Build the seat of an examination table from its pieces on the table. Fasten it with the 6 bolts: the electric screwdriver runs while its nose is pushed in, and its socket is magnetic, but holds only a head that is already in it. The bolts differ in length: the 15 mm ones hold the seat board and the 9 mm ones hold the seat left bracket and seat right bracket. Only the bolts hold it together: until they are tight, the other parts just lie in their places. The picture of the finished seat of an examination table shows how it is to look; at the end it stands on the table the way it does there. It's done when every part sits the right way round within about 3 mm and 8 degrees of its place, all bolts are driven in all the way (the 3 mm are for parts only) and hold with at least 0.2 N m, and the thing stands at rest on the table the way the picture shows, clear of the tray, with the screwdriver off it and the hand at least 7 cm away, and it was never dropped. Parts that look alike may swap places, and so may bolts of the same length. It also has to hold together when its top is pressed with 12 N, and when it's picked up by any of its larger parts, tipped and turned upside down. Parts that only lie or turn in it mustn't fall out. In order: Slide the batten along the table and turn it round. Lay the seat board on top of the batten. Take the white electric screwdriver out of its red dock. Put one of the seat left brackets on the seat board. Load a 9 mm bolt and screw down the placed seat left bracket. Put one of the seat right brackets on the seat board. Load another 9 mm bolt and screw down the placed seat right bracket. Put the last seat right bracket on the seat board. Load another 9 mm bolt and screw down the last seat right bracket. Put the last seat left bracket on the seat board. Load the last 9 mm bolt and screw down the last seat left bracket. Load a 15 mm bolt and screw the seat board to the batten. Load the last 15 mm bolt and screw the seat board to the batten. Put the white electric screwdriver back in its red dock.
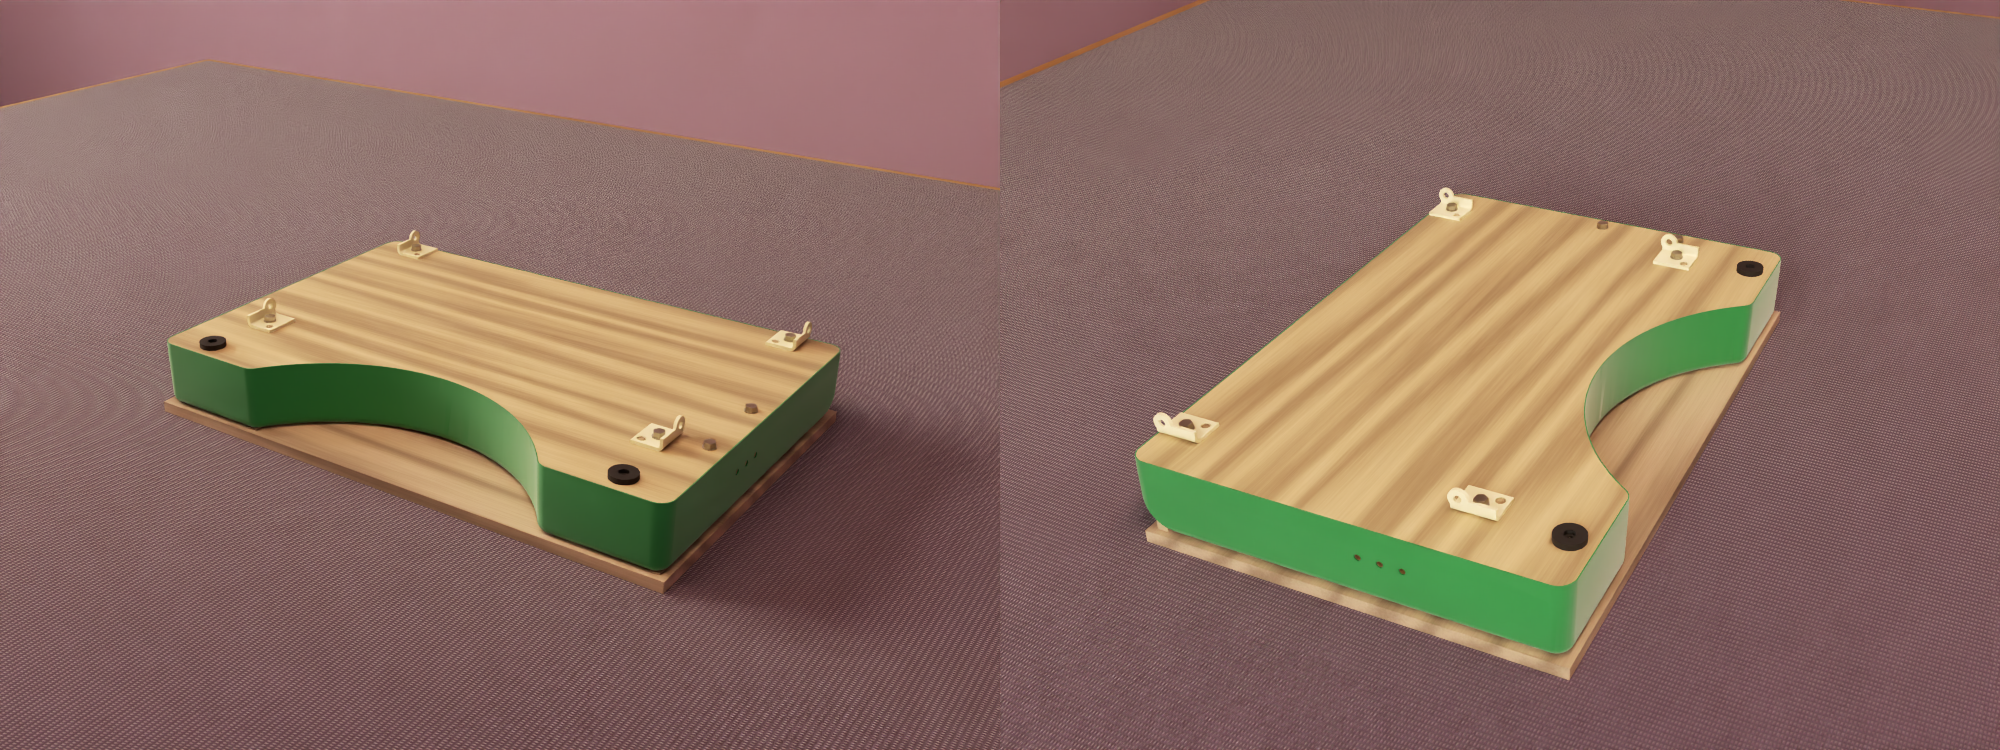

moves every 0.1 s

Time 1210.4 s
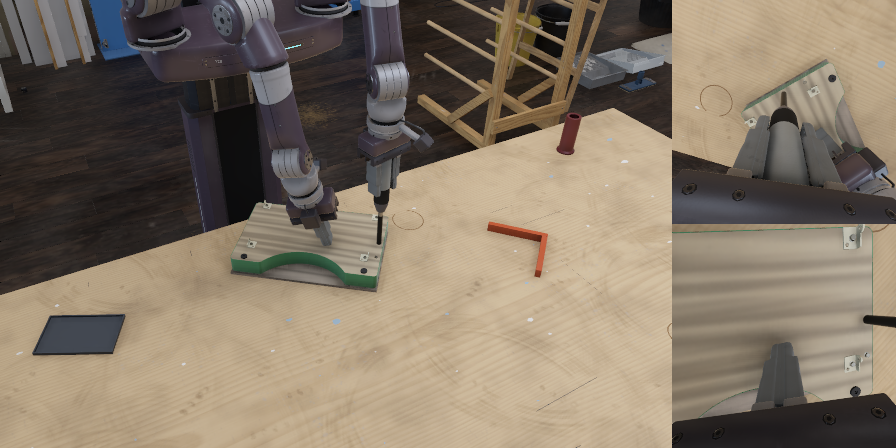C538 R495711504527595513596474487000e459592514 L522678504500600500422500438032e511561539

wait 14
L499500501
L498501501
hold
L499502501
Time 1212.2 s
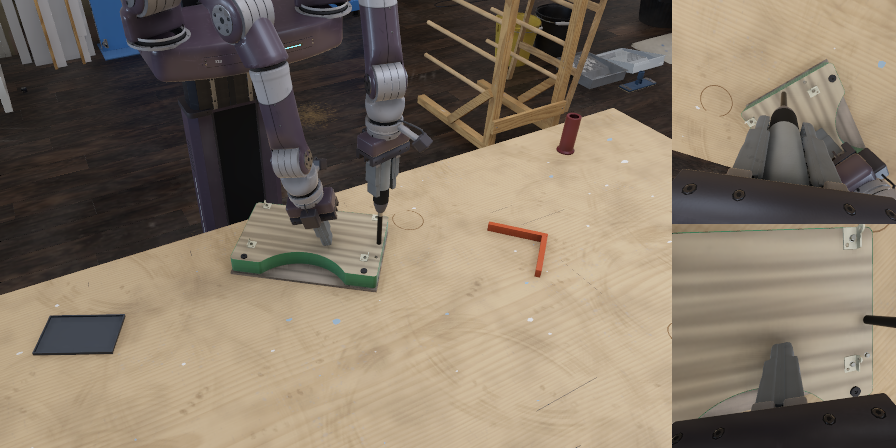C538 R495711504527595513596474487000e459592514 L522678504501600500422501438032e511561539

L499504501
L499504501
L499503501
L499500501
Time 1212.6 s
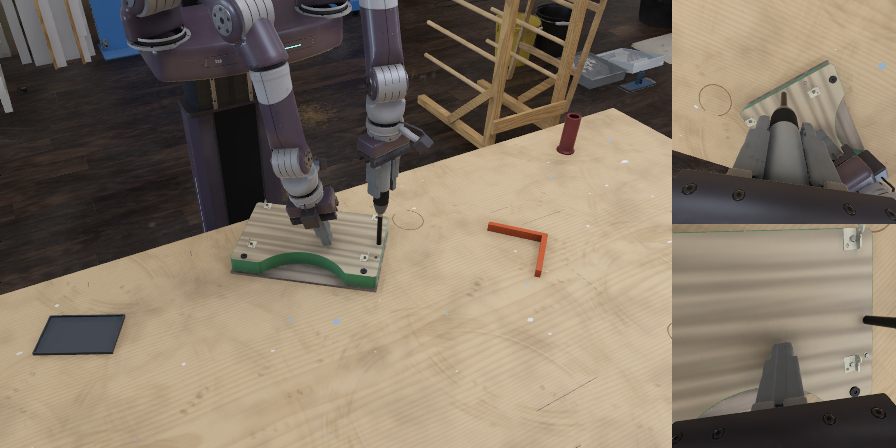C538 R495711504527595513596474487000e459592514 L522679504501600500423501436032e511562538

L498497502
L498497502
L499498502
hold
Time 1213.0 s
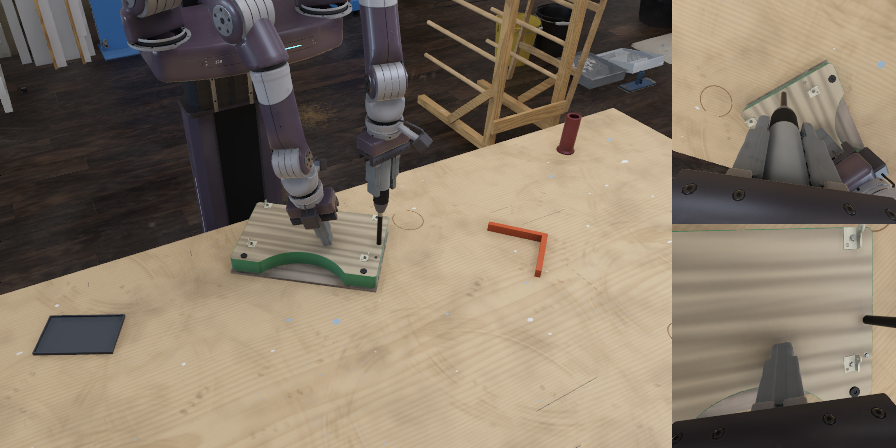C538 R495711504527595514596474487000e459592514 L522678504500600500422500438032e511561539

hold
hold
hold
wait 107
L499500501
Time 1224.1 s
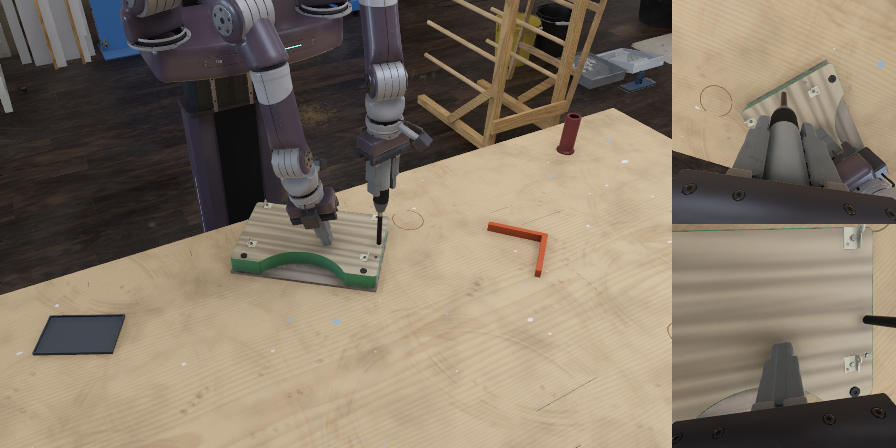C538 R495711504527595513596474487000e459592514 L522678504501600500422500438032e511561539

L499501500
hold
L499501501
L499503501
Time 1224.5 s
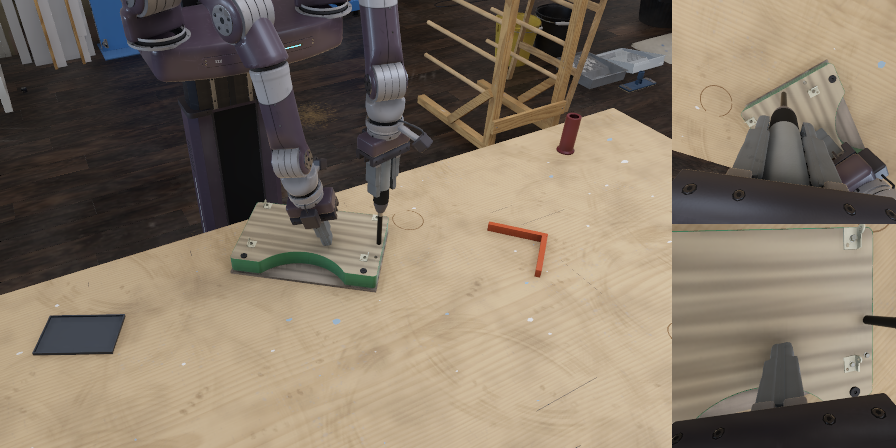C538 R495711504527595513596474487000e459592514 L522678504500600500422500438032e511561539

L499505501
hold
L499502501
L499498501
